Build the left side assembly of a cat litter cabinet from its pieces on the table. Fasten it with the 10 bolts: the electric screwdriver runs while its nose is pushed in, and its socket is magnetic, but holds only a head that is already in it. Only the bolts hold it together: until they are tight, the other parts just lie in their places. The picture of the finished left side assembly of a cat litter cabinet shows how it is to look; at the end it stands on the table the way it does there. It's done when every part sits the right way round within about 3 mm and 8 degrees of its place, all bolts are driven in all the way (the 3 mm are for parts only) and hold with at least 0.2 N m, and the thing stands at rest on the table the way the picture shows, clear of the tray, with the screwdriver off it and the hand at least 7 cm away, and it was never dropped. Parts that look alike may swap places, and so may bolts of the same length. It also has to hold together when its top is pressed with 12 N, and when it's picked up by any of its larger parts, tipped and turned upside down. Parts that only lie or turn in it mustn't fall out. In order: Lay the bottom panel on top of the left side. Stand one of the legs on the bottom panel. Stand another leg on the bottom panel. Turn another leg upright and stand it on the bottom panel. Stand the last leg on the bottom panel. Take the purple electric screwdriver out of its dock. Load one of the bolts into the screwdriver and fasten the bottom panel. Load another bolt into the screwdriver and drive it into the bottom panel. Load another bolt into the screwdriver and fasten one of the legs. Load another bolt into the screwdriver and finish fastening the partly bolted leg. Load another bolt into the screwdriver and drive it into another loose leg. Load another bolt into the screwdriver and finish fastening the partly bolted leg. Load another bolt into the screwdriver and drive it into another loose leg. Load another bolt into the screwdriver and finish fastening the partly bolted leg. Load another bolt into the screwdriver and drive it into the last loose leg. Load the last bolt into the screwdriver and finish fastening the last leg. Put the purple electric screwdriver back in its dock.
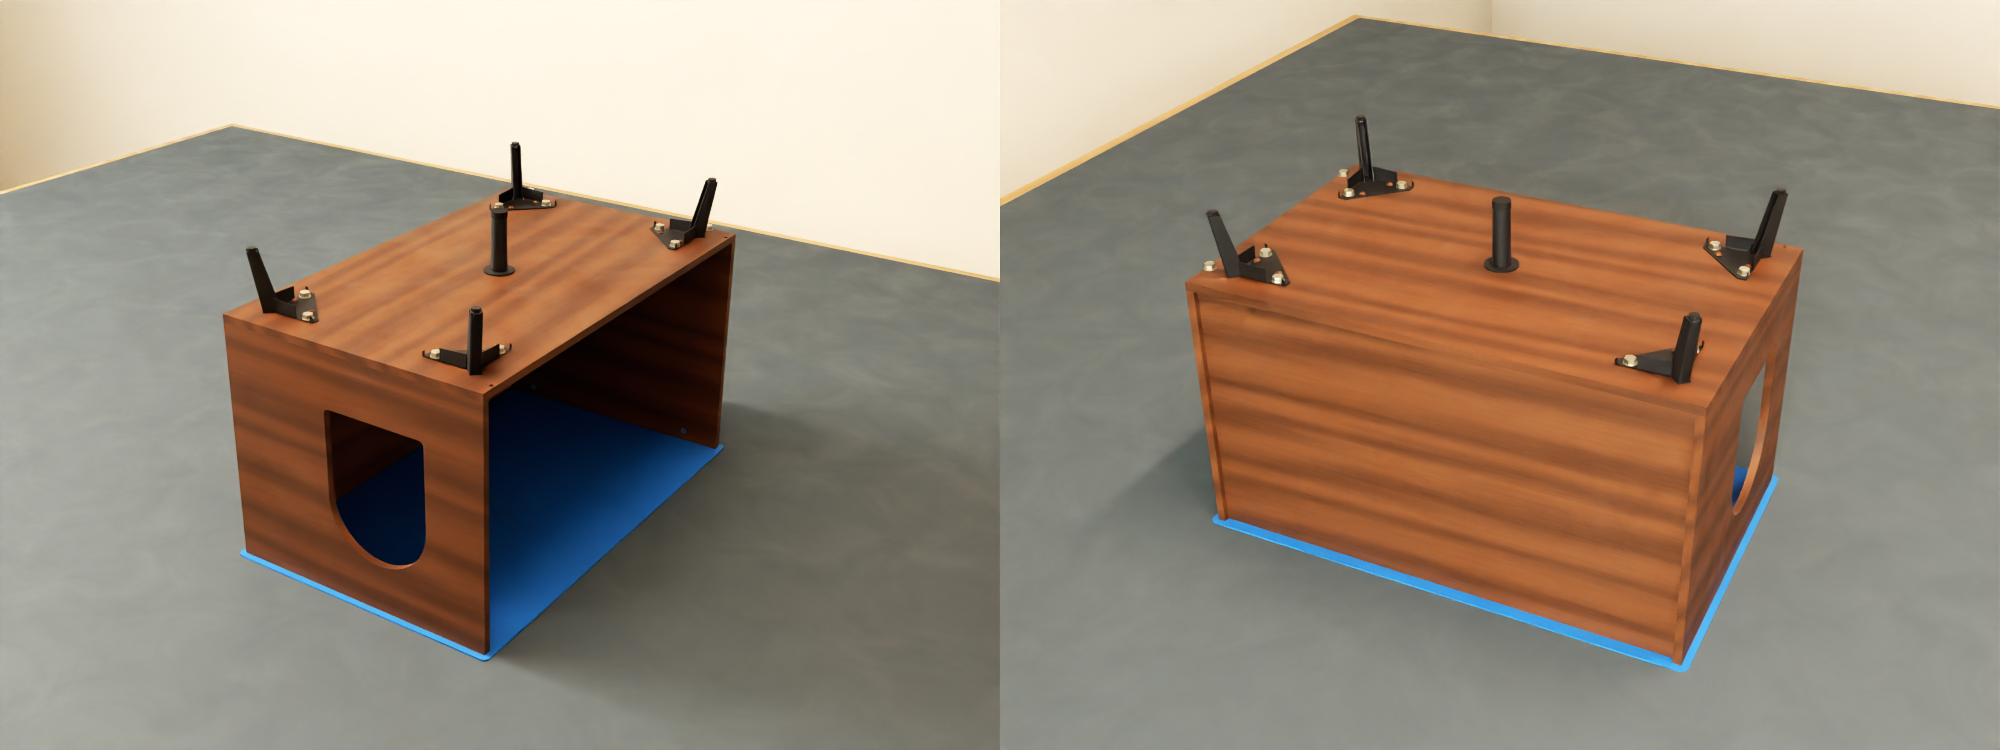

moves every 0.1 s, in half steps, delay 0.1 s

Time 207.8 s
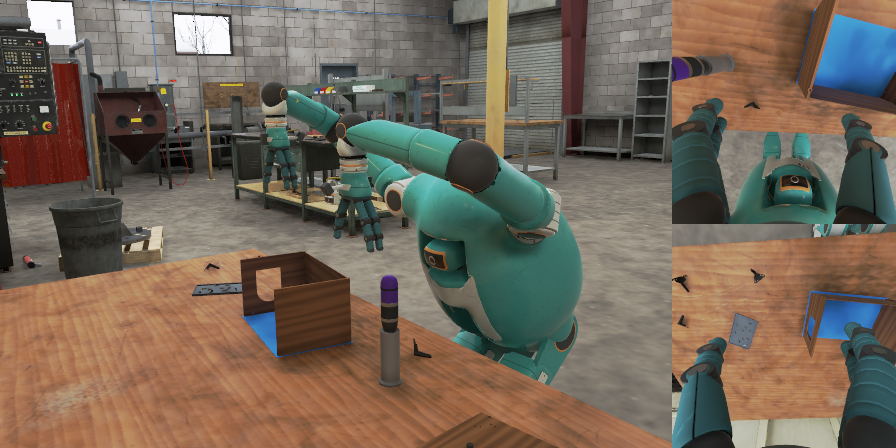C512 R456554669500600500553500415126t500425646i512574647m488574647e498522725 L506574573500600500447500585126t500575645i512426647m488426647e558531521

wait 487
R498500501497498499500
R495498503493494500500
R490498507488490500500
R485498507487486502500e498516516
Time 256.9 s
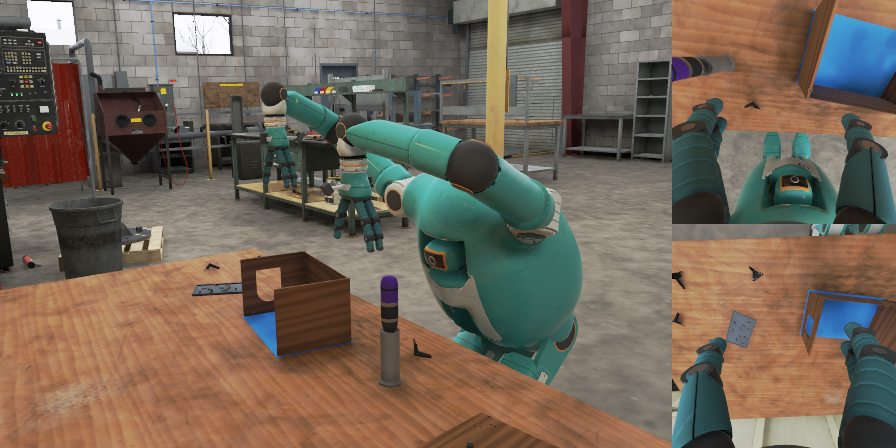C512 R455554670500600496555497417126t500425646i512574647m488574647e497523726 L506574573500600500447500585126t500575645i512426647m488426647e558531521

R483498506482480502500
R480498506478476503500e497528521
R477498508472474504500
R473498506468468506500e491542523
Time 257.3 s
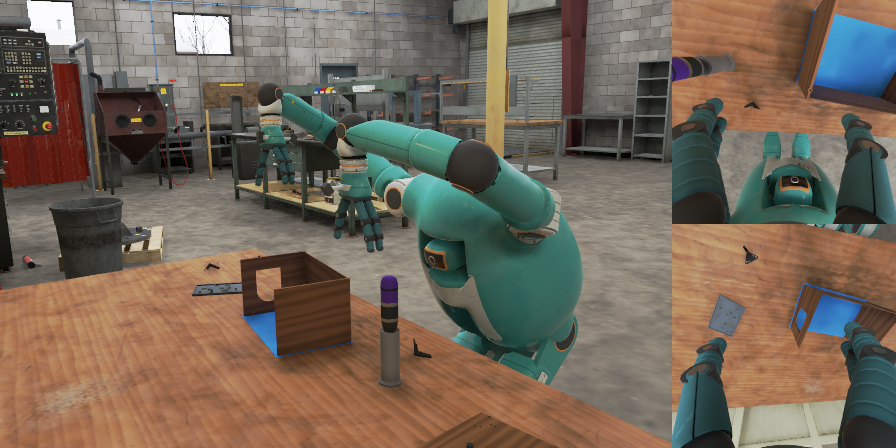C512 R451553671500598482567486427126t500425646i512574647m488574647e497528730 L506574573500600500447500585126t500575645i512426647m488426647e558531521

R468502502468464509500
R466504496465460513500
R464506488462458515500
R463506479460454519500e471560502
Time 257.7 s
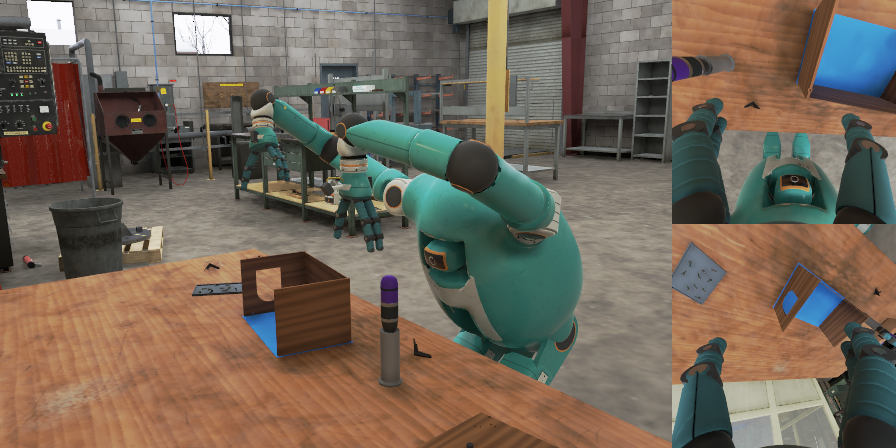C512 R445554670502591458586477454126t500425646i512574647m488574647e493539734 L506574573500600500447500585126t500575645i512426647m488426647e558531521

R460504468459450524500e462566493
R460504452457448530500
R461504440459448532500
R465500427458448534500e450558456
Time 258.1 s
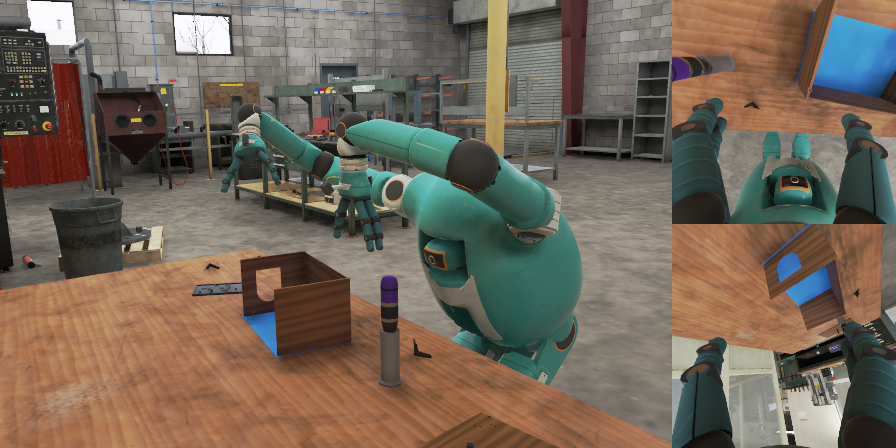C512 R436554662507574433599486495126t500425646i512574647m488574647e486552733 L506574573500600500447500585126t500575645i512426647m488426647e558530521

R469492413457448540500e451550446
R475488399456448546500e451540436 Le500504500
R485484388457448547500e451532425
R495476379461450549500e453522413
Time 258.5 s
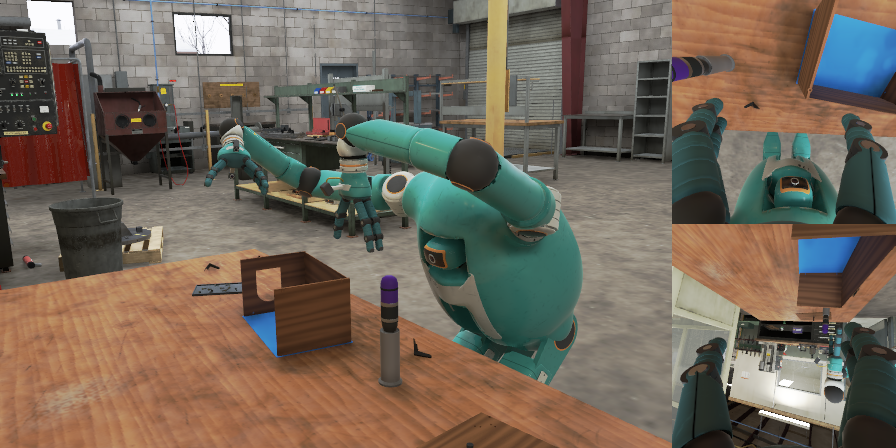C512 R431553641518554418592520533126t500425646i512574647m488574647e475563721 L506575573500600500447500585126t500575645i512426647m488426647e558530521

R505470375464452552500e458504410 Le500500500
R514486371472452552500e463498407
R520492377478454555500
R525502388488456558500e480478410
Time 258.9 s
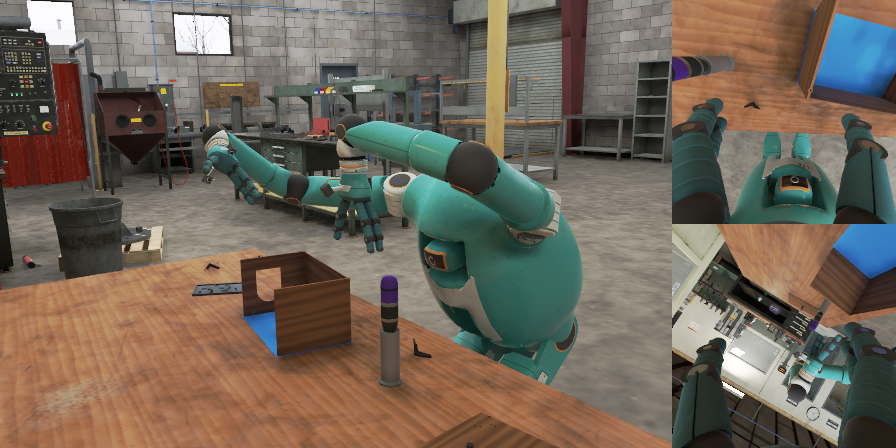C512 R433548614532543415560560553126t500425646i512574647m488574647e466565701 L506575573500600500447500585126t500575645i512426647m488426647e558531521

R526524400499456558500
R525538417510458556500e494466421
R521552434518458553500
R516550451522458552500
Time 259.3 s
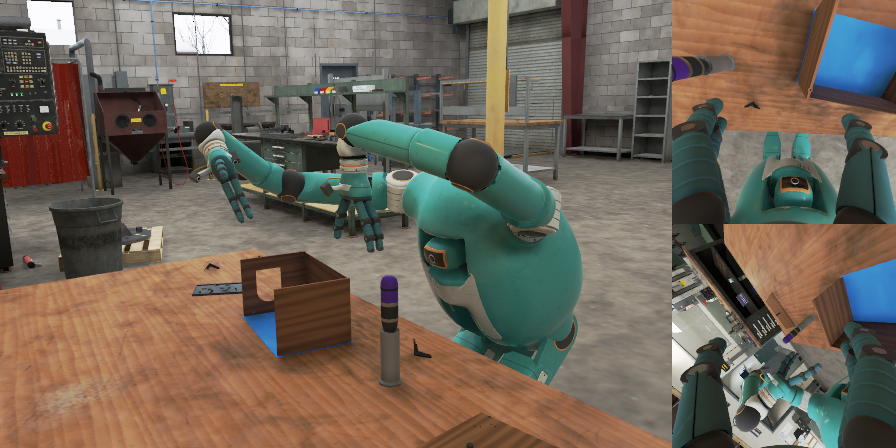C512 R438553594537559428511574566126t500425646i512574647m488574647e463560682 L506574573500600500447500585126t500575645i512426647m488426647e558530521

R510552467526460547500e504466440
R504544481528462544500 Le500506500
R500536493528466539500
R501520497525470534500
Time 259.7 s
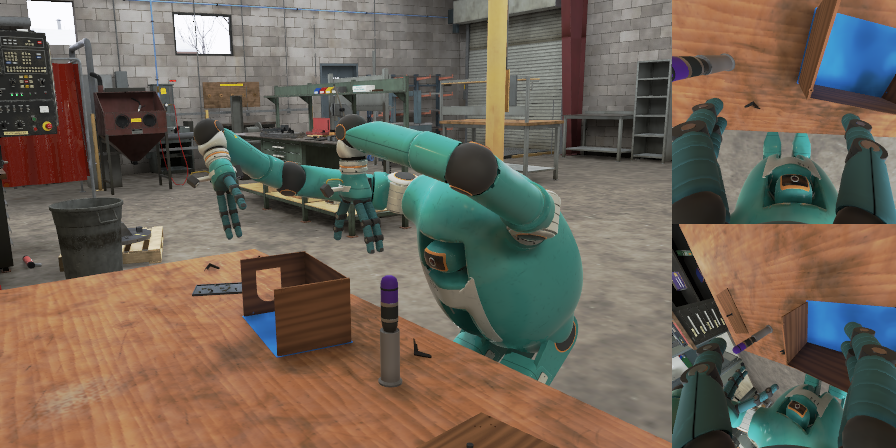C512 R440564588531582452466556575126t500425646i512574647m488574647e464553668 L506574573500600500447500585126t500575645i512426647m488426647e557532521

R498526504526474526500
R496514505520478520500
R496508505517484515500
R498504504512490511500
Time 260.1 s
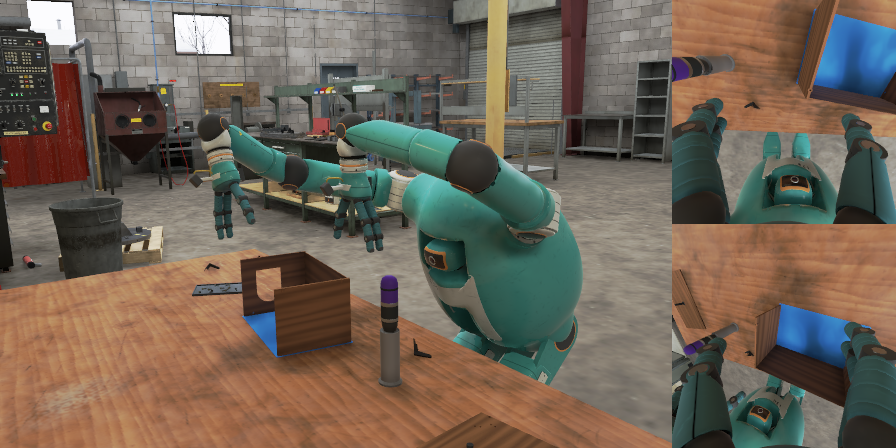C512 R439569590522593472444536575126t500425646i512574647m488574647e466547661 L506574573500600500447500585126t500575645i512426647m488426647e558531521

R498502504507494507500
hold
hold
hold
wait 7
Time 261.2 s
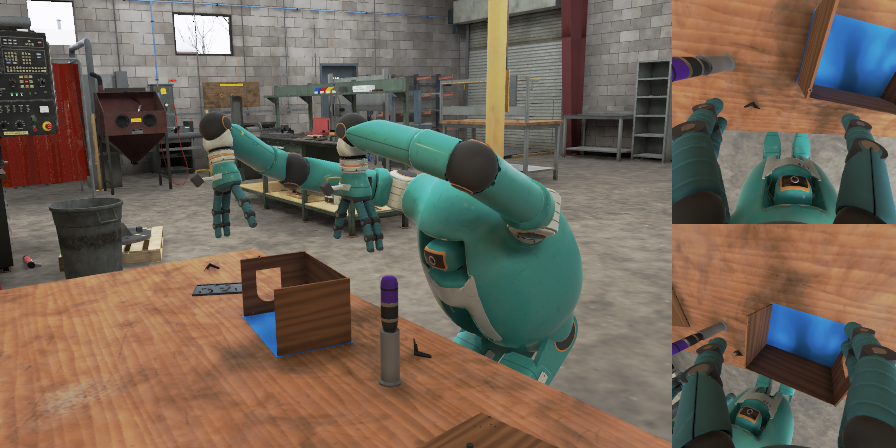C512 R439569590519595477440530574126t500425646i512574647m488574647e467546659 L506574573500600500447500585126t500575645i512426647m488426647e558531521

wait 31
B500502500
B500504500
B499507500
B499509500
B499511500
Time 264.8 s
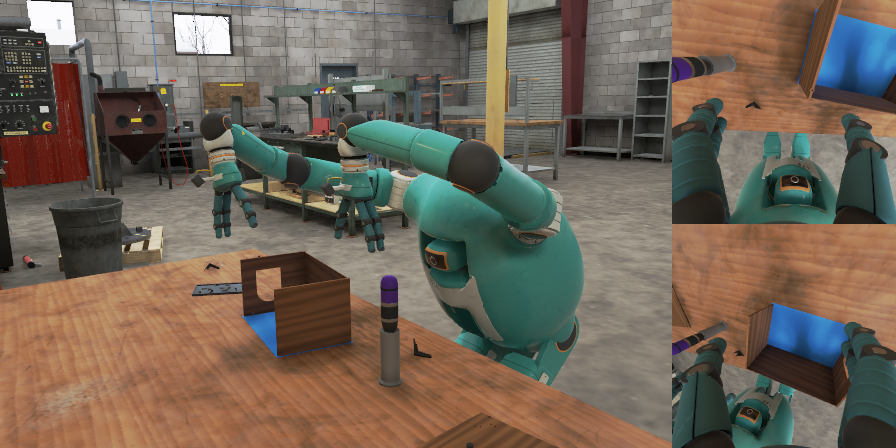C512 R439569589519595477440530574126t500425646i512574647m488574647e468546657 L507574572500600500447500585126t500575645i512426647m488426647e559531520

B499513500
B498516500
R502500499 B498518500
B498520500
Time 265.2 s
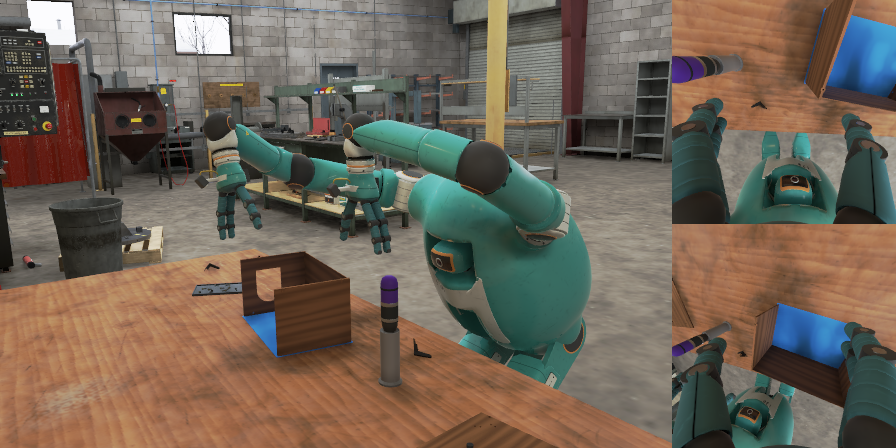C512 R443569585519595477440530574126t500425646i512574647m488574647e471546653 L510574568500600500447500585126t500575645i512426647m488426647e562531515

B498521500
B497523500
B497525500
B497528500
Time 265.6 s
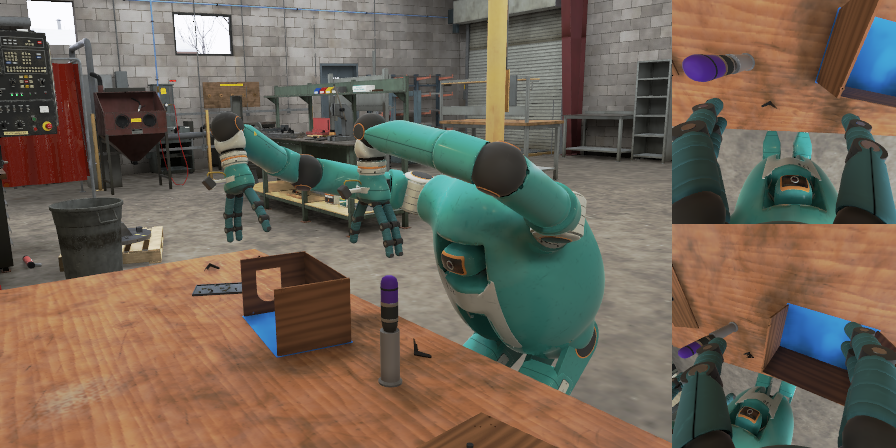C512 R449569577519595477440530574126t500425646i512574647m488574647e477546646 L516574561500600500447500585126t500575645i512426647m488426647e568531508

B497529500
B497531500
B497532500
B496534500
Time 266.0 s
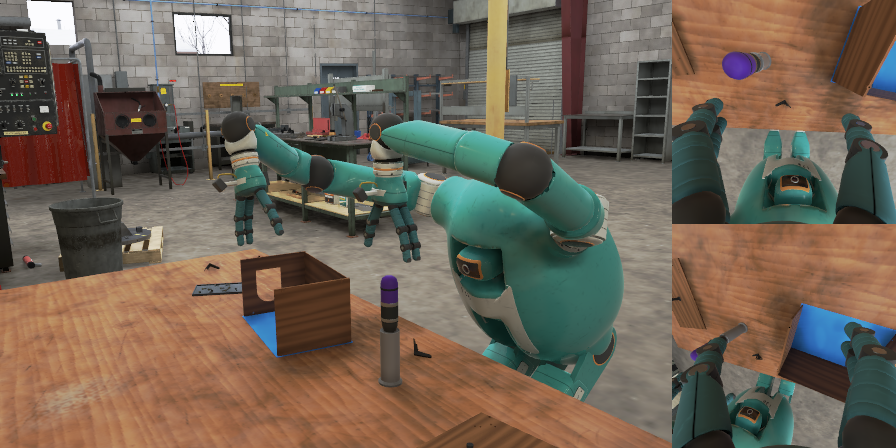C512 R456569568519595477440530574126t500425646i512574647m488574647e484546636 L524574551500600500447500585126t500575645i512426647m488426647e575531498

B496535500
B496536500
B496537500
B496538500
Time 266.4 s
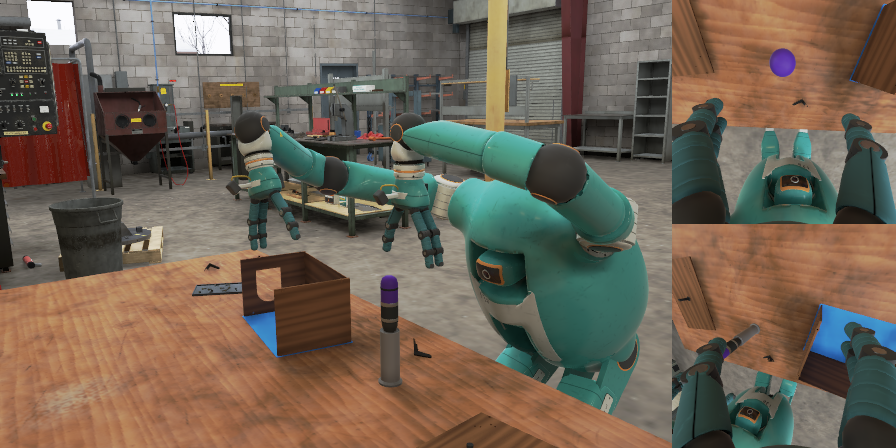C512 R466569556519595477440530574126t500425646i512574647m488574647e494546624 L533574539500600500447500585126t500575645i512426647m488426647e585531487

B496538500
B496539500
B496540500
B496541500
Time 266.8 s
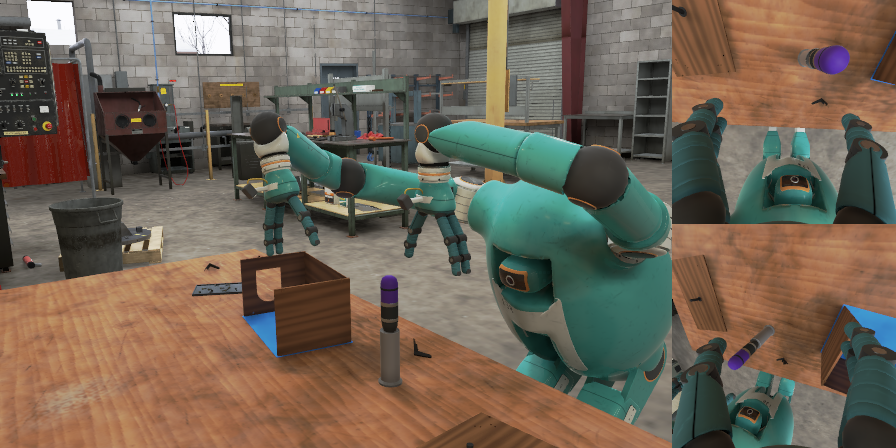C512 R476569543519595477440530574126t500425646i512574647m488574647e504546611 L543574526500600500447500585126t500575645i512426647m488426647e595531473

B495541500
B495541500
B496541500
B496541500
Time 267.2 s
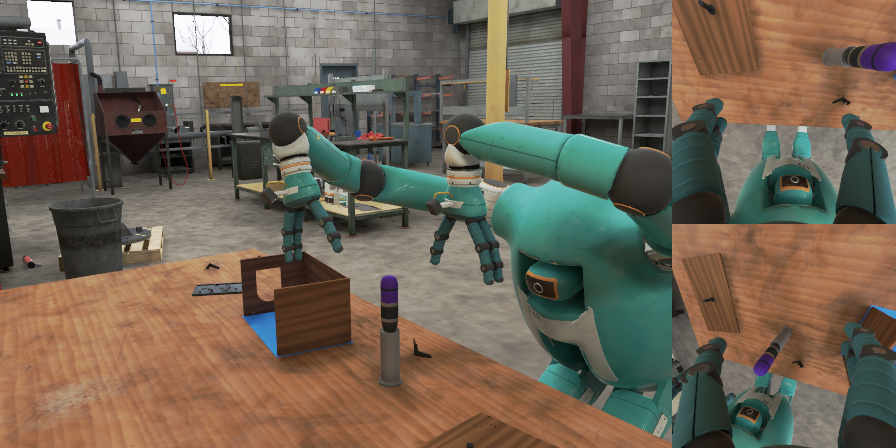C512 R487569529519595477440530574126t500425646i512574647m488574647e515546597 L554574512500600500447500585126t500575645i512426647m488426647e606531460

B496541500
B496540500
B496540500
B495539500
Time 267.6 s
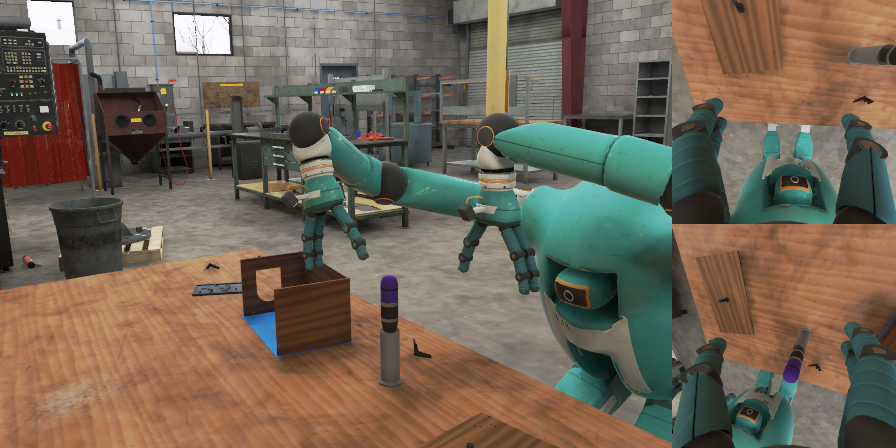C512 R498569515519595477440530574126t500425646i512574647m488574647e525546583 L565574498500600500447500585126t500575645i512426647m488426647e617531445

B496539500
B496538500
B496536500
B496535500
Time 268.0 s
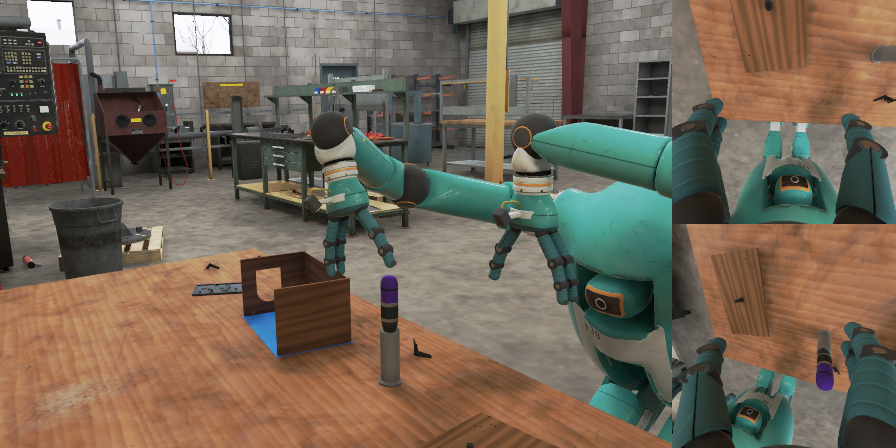C512 R508569501519595477440530574126t500425646i512574647m488574647e536546570 L576574484500600500447500585126t500575645i512426647m488426647e627531432

B496534500
B497533500
B497532500
B497530500
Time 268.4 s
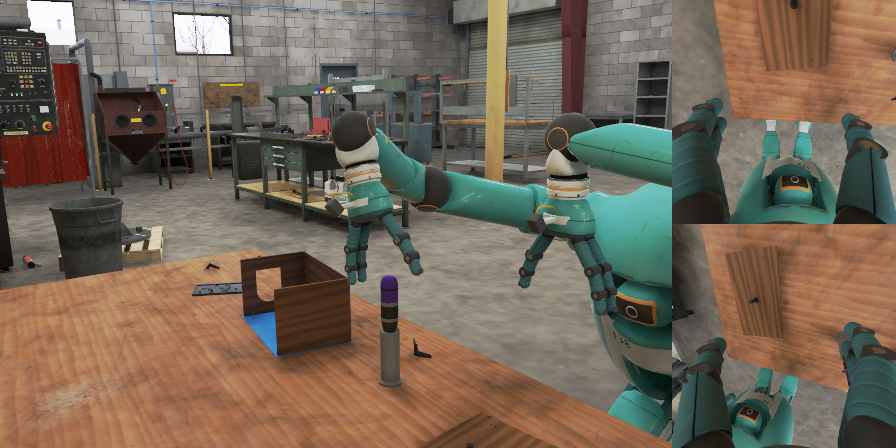C512 R517569490519595477440530574126t500425646i512574647m488574647e545546558 L585574473500600500447500585126t500575645i512426647m488426647e636531421

B497528500
B497526500
B497525500
B498523500
